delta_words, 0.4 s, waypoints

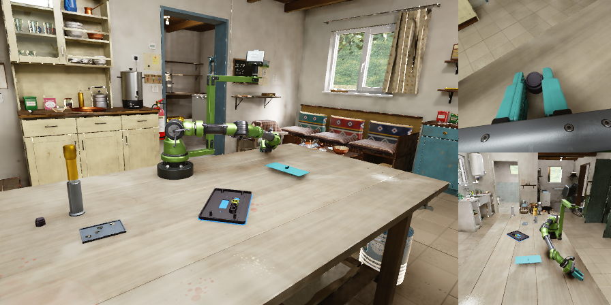R 236 418 1703, -15 50 85, 98 0 18, 24. Camera 438, 1 25 97, 100 -3 0

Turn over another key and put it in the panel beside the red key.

R up 24 near 3 tipaway 0 close 23
